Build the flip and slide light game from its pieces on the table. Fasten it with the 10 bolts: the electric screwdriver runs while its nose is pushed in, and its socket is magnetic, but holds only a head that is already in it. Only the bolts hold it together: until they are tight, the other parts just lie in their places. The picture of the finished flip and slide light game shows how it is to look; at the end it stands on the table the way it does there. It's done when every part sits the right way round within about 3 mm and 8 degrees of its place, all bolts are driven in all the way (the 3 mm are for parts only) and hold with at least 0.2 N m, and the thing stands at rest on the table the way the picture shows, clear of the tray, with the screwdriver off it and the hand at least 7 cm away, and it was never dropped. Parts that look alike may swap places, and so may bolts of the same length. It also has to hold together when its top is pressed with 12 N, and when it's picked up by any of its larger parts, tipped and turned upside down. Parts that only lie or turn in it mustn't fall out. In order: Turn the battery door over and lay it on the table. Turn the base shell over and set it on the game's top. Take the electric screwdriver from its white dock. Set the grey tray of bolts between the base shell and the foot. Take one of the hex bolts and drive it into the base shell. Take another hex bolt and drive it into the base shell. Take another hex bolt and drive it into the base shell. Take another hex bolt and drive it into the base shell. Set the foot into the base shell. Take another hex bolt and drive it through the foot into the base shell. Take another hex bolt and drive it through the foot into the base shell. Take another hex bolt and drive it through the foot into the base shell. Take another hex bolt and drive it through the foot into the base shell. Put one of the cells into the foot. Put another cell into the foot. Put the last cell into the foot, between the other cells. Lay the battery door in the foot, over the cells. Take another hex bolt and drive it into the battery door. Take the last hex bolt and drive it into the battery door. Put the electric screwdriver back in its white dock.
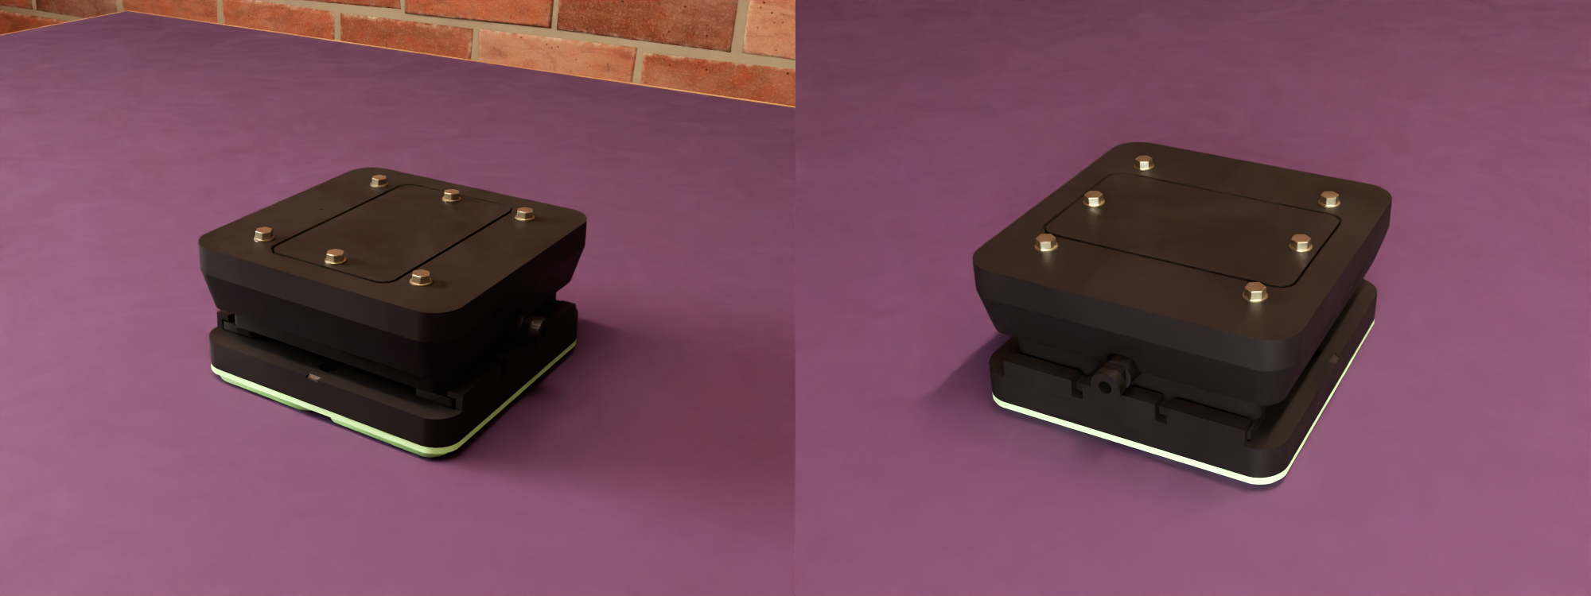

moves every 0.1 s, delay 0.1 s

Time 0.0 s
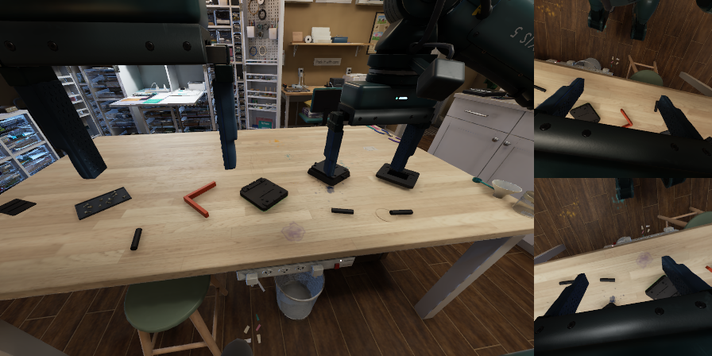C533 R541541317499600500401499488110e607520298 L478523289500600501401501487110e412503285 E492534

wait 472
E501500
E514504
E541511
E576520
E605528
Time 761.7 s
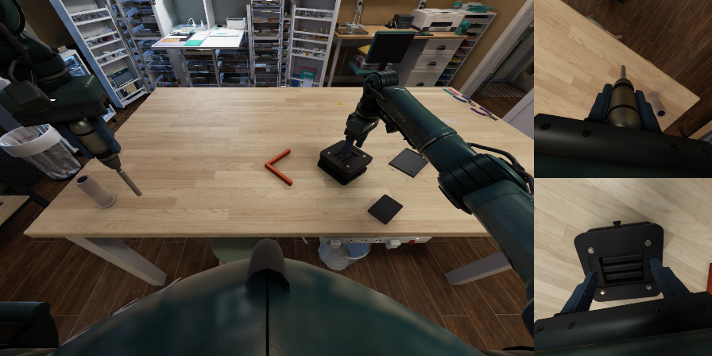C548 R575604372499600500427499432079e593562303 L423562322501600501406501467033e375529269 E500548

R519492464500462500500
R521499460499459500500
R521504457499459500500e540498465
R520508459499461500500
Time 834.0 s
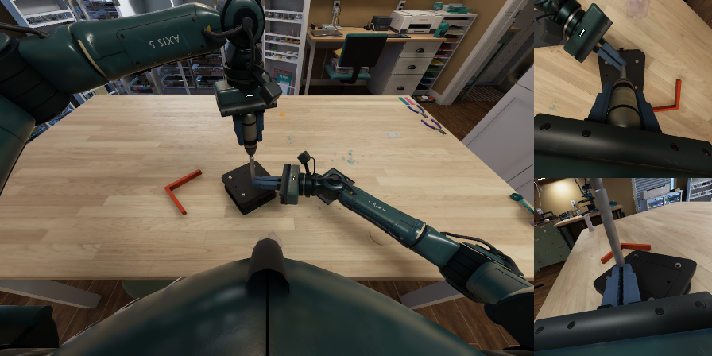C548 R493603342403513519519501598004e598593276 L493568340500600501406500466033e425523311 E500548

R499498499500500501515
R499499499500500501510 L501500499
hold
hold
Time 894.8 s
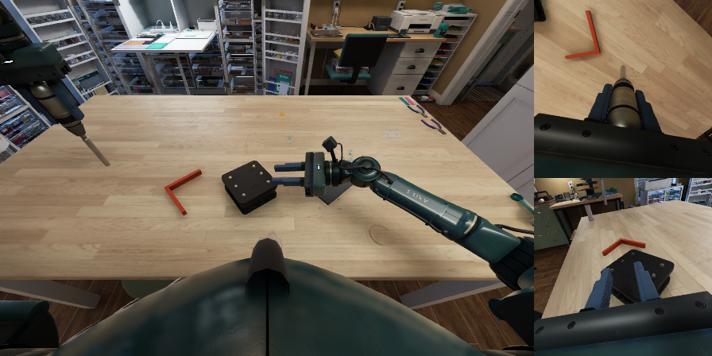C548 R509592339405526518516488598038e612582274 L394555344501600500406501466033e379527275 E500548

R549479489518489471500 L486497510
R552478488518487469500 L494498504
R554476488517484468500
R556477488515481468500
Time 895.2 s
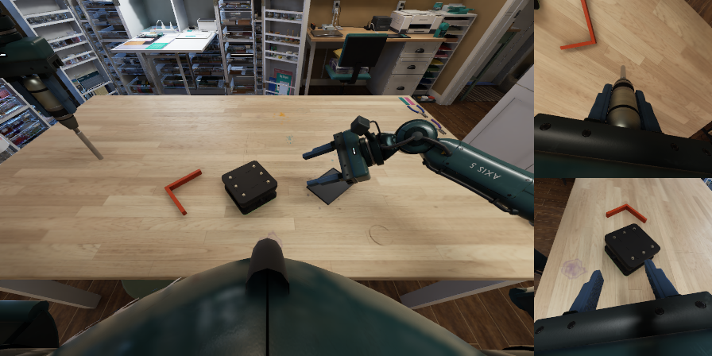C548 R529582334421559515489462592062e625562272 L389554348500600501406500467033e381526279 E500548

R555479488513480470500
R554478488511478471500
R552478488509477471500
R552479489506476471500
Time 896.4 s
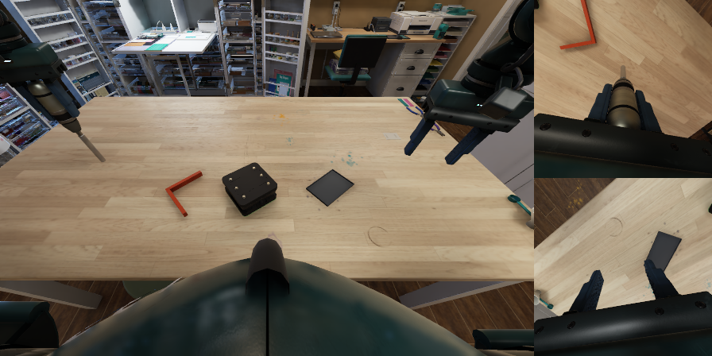C548 R581563321498600500407498536062e630539271 L389557348500600501406500467033e380527278 E500548

hold
hold
hold
hold
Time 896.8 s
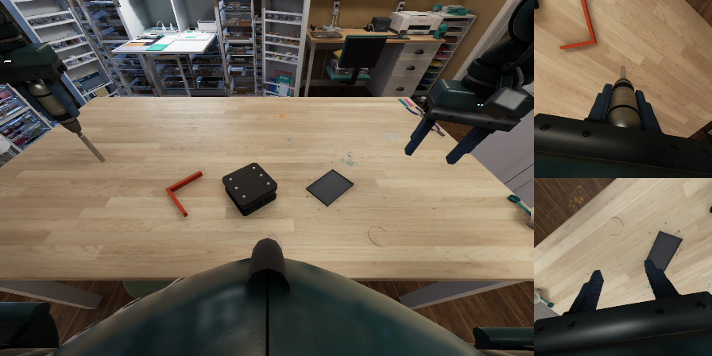C548 R581563321499600500407499536062e630538271 L389557348500600501406500467033e380527278 E500548

hold
R500500500 B494504500
B484512500
B474521499
B467527499
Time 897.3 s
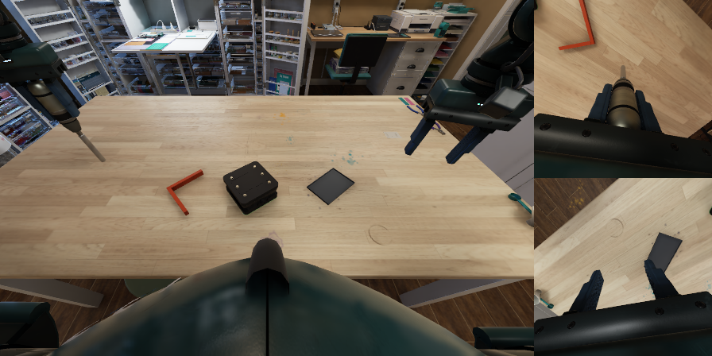C548 R581564321498600500407499536062e629538270 L389556347500600501406500467033e380527278 E500548

B466528499
B469525499
B479517499
B490508500
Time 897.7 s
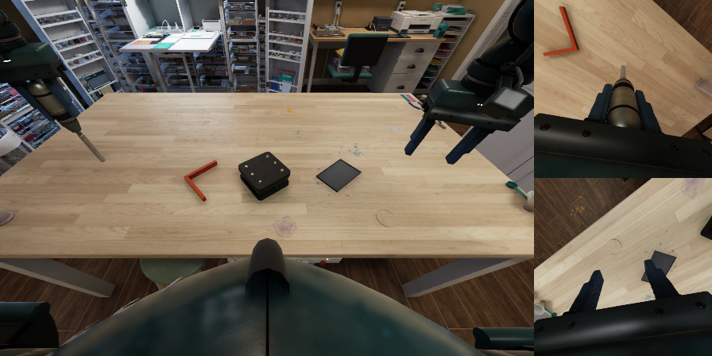C548 R581563321499600500407499536062e630538271 L389556348500600501406501467033e381527278 E500548

B498503500
B500504500
B499510500
B496515500
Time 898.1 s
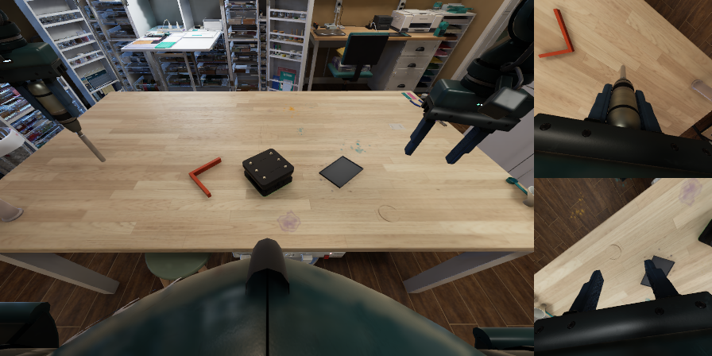C548 R581563321499600500407499536062e629538271 L389556348500600501406500467033e380527278 E500548

B494520500
B493524500
B493528500
B492531500
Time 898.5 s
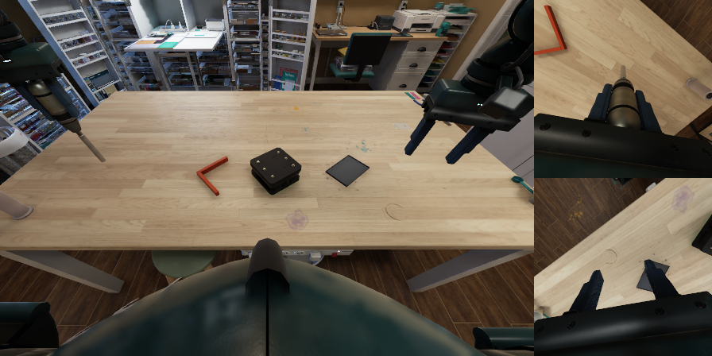C548 R581563321499600500407499536062e629538271 L389556348500600501406500467033e380527278 E500548

B491533500
B490536500
B490538500
B490538500
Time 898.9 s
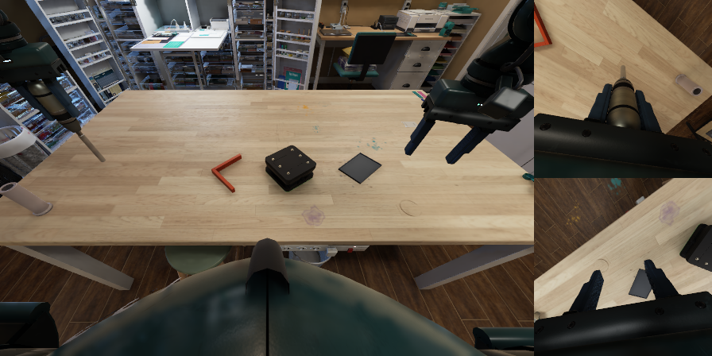C548 R581563321499600500407499536062e629538271 L389556348500600501406500467033e380527278 E500548

B490539500
B490539500
B489540500
B489538500
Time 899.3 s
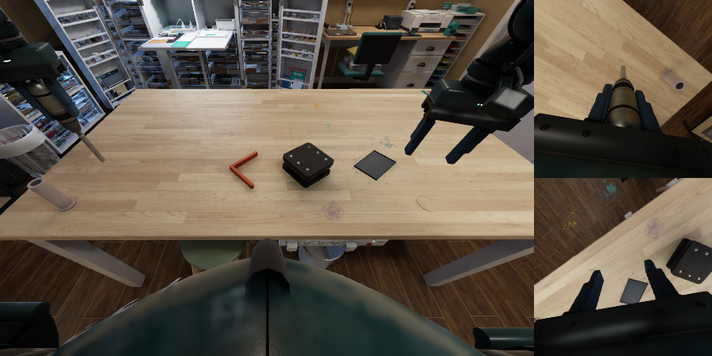C548 R581563321499600500407499536062e629538271 L389556348500600501406500467033e380527278 E500548

B490537500
B491535500
B492533500
B492530500
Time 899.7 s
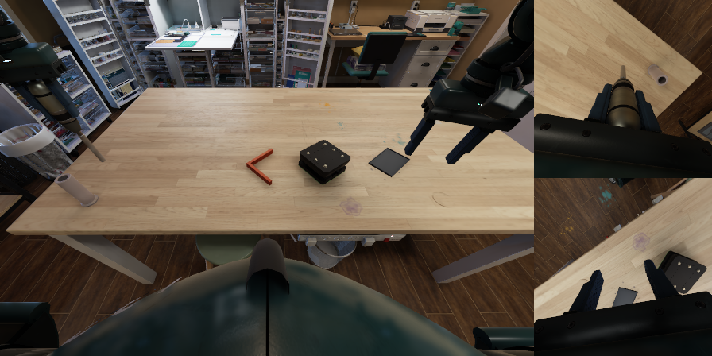C548 R581563321499600500407499536062e630538271 L389556348500600501406500467033e380527278 E500548

B493527500
B494523500
B495519500
B496514500
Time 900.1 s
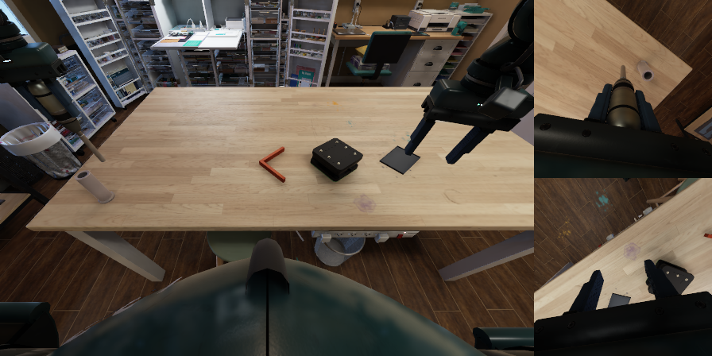C548 R581563321499600500407499536062e630538271 L389556348500600501406500467033e380527278 E500548

B497510500
B499505500
B500504500
B500509500
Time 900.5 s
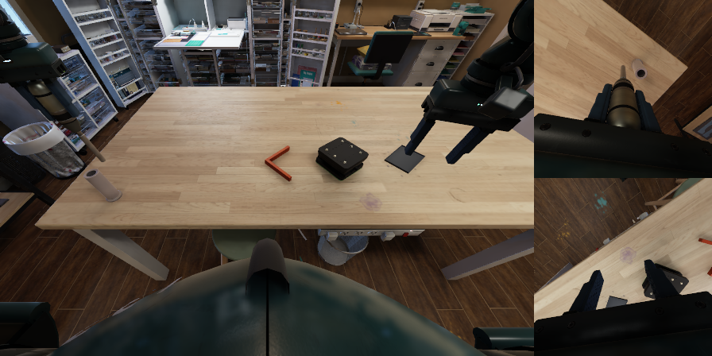C548 R581563321499600500407499536062e630538271 L389556348500600501406500467033e381527278 E500548

B500517500
B500525500
B500529500
B500527499
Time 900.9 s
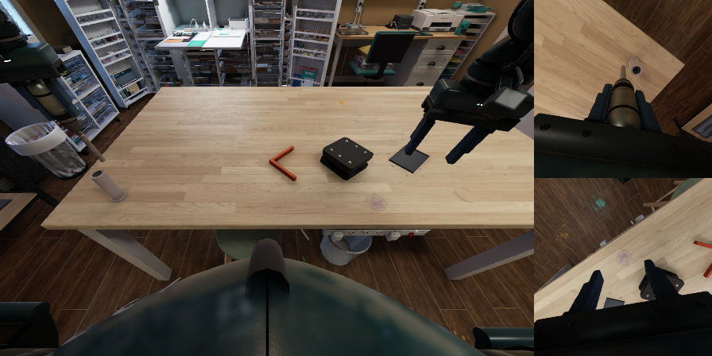C548 R581563321499600500407499536062e629538271 L389556348500600501406500467033e380527278 E500548

B500521499
B500512500
hold
hold
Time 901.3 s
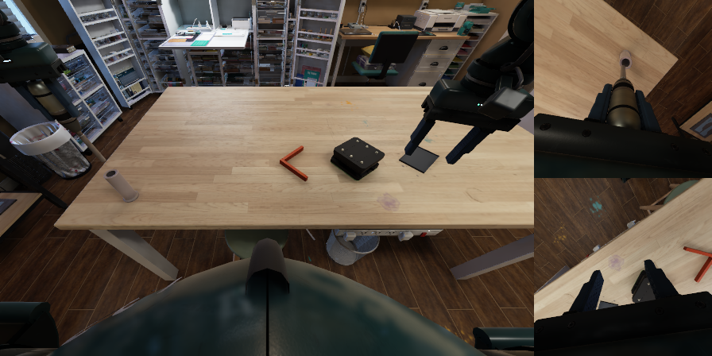C548 R581563321499600500407499536062e630538271 L389557348500600501406501467033e381527278 E500548

hold
hold
hold
hold
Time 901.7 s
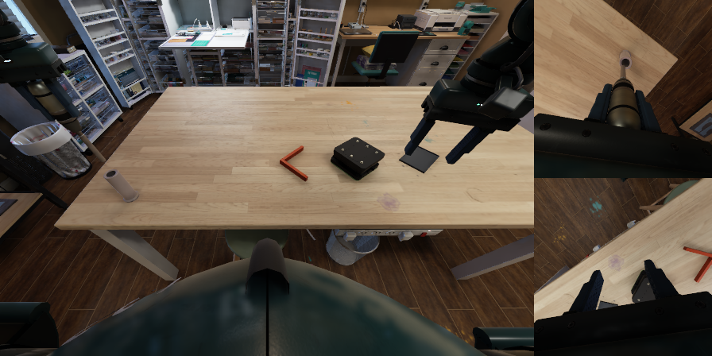C548 R581563321499600500407499536062e630538271 L389556348500600501406500467033e380527278 E500548

hold
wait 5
L500500500
L499503499
L497506498
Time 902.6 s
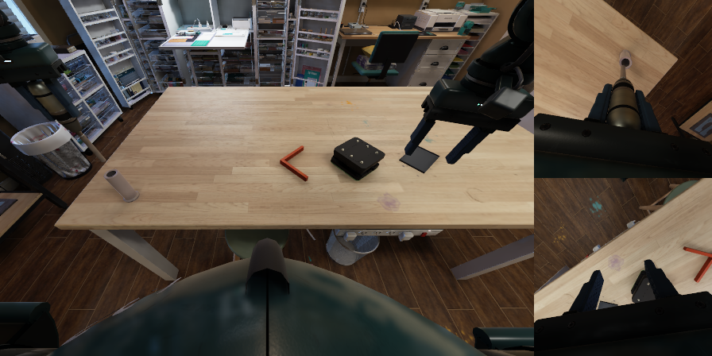C548 R581563321499600500407499536062e630538271 L389557348500600501406500467033e380527278 E500548

L497509498
L498510498
L499510499
L499507499
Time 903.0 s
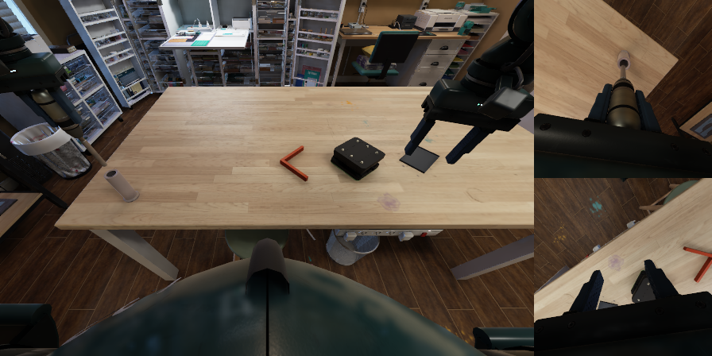C548 R581563321499600500407499536062e630538271 L388561347500600501406500467033e379529277 E500548

L500503499
hold
hold
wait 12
L500500500
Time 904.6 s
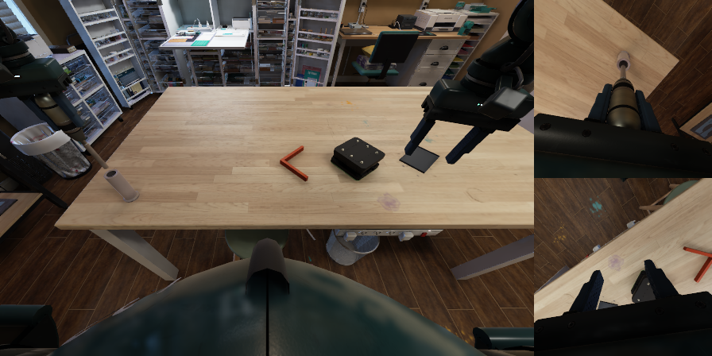C548 R581563321499600500407499536062e630538271 L388562347500600501406500467033e379529276 E500548

L500501500
L500505501
L500510501
L500516500
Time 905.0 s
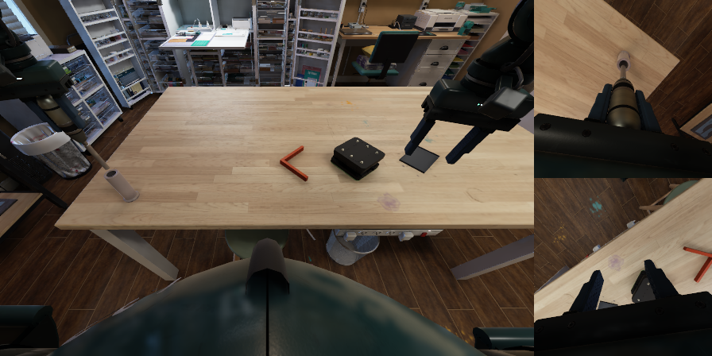C548 R581563321499600500407499536062e630538271 L388564347500600501406500467033e379530276 E500548

L499521500
L499526500
L500530499
L500532498
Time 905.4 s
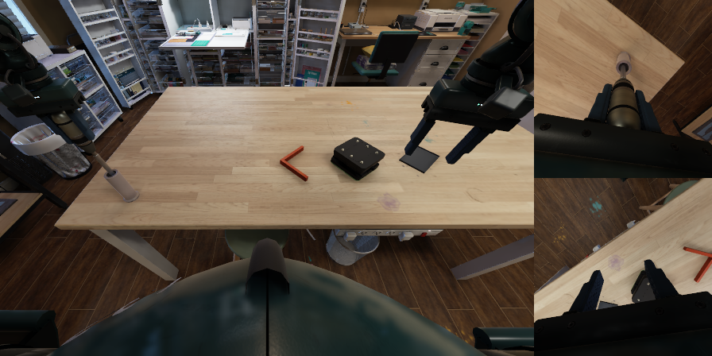C548 R581563321499600500407499536062e630538271 L387574347500600501406500467033e378533275 E500548

L500531499
L499527499
L499523500
L499520500
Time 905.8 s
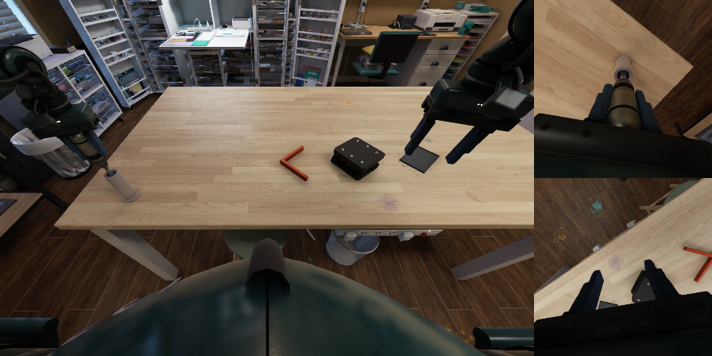C548 R581563321499600500407499536062e630538271 L387586347500600501406500467033e377537273 E500548

L500517500
L500513500
L500510500
L501508500
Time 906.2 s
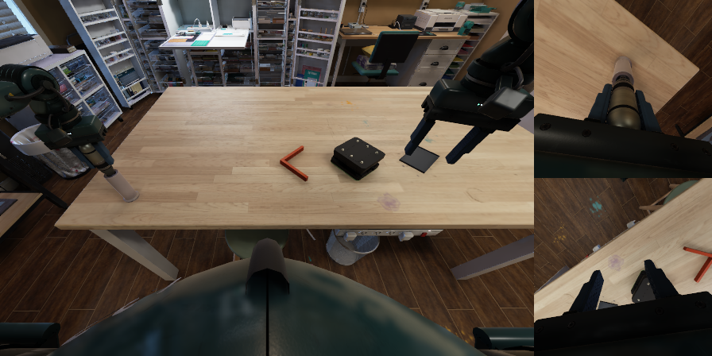C548 R581563321499600500407499536062e630538271 L387593347500600501406500467033e376539273 E500548

L501505500
L500503500
L500502501
L500502501500499500529
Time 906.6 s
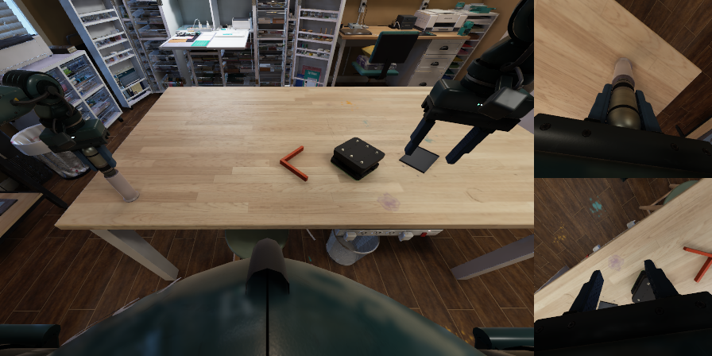C548 R581563321499600500407499536062e629538271 L387595347500600501406500467033e376540273 E500548

hold
hold
hold
hold
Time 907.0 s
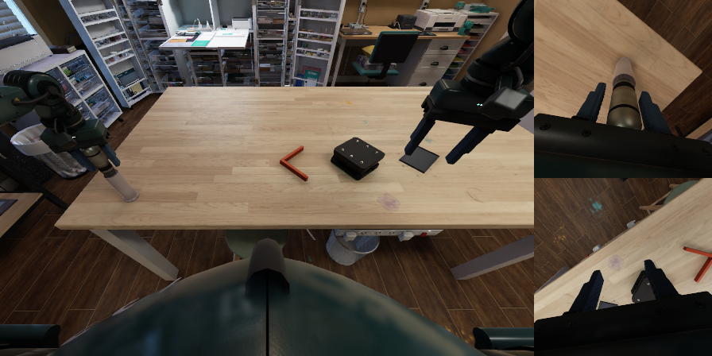C548 R581563321499600500407499536062e629538271 L388595347500600501406500466055e377540273 E500548

hold
hold
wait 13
L500498500
L499495500
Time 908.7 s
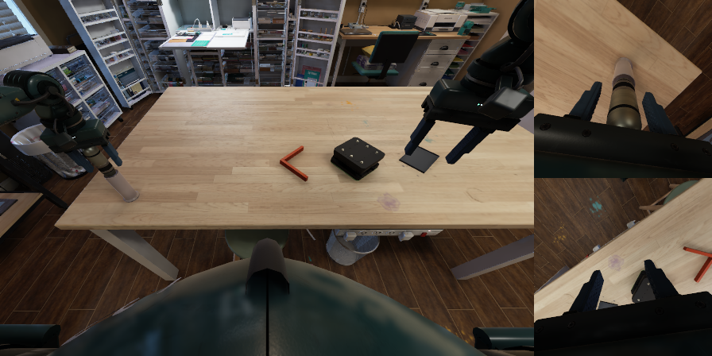C548 R581563321499600500407499536062e629538271 L387595347500600501406500466062e377540273 E500548

L500488500
L500482499
L500474500
L499468501
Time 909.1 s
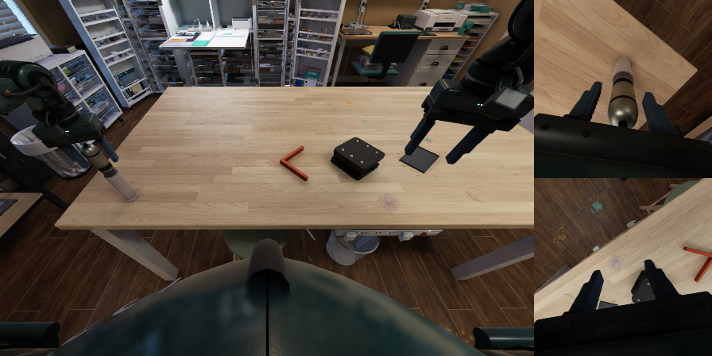C548 R581563321499600500407499536062e630538271 L387590346500600501406500466062e376539273 E500548

L499458502e502485504
Re500500500 L500453501
L500450501e505483506
L500454500
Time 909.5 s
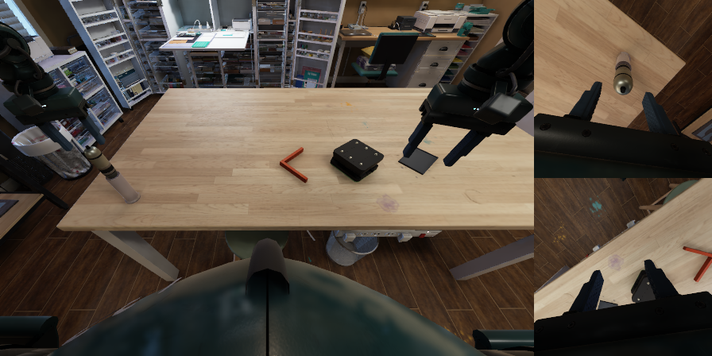C548 R581565321499600500407499536062e630538271 L387573347500600501406501466062e377535275 E500548

L500457499
L500466498
L500476499
L500486500
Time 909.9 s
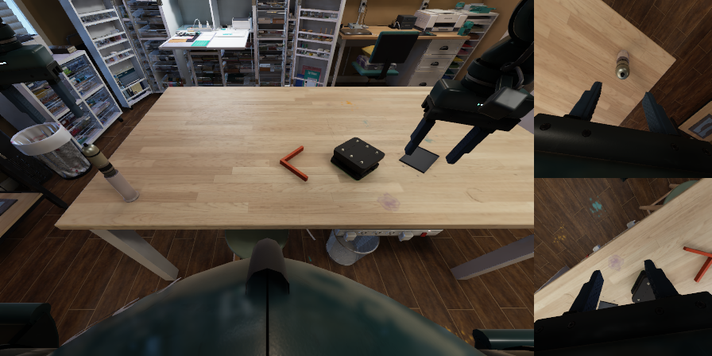C548 R581563321499600500407499536062e629539271 L387556347500600501406501466062e379528277 E500548

L500493500
hold
hold
L500500501
hold
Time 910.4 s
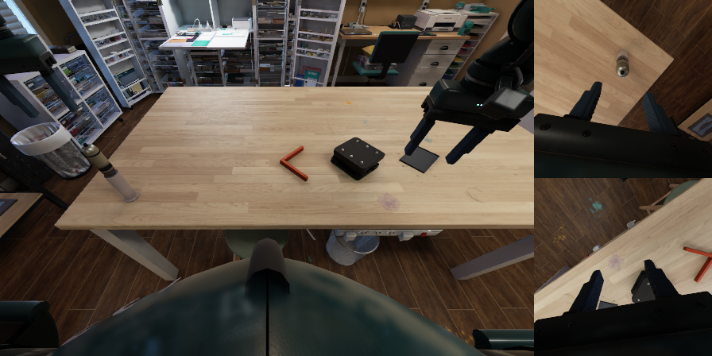C548 R581563321499600500407499536062e629539271 L387553347500600501406500466062e380526278 E500548

hold
hold
hold
hold
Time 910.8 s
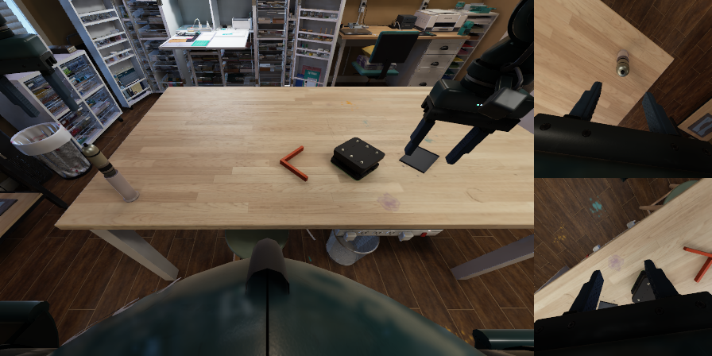C548 R581563321499600500407499536062e629539271 L387553347500600501406500466062e380526278 E500548

hold
hold
hold
hold
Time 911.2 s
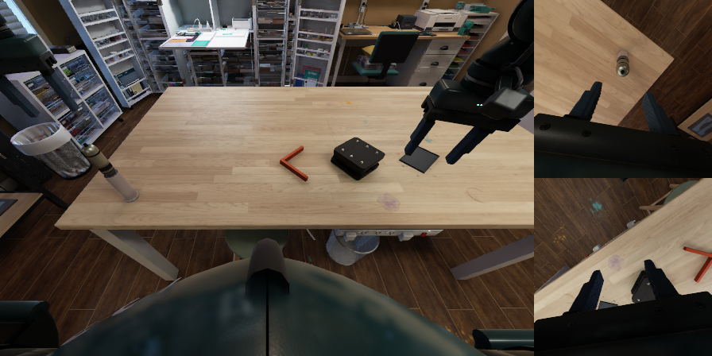C548 R581563321499600500407499536062e629539271 L387553347500600501406500466062e380526278 E500548

done
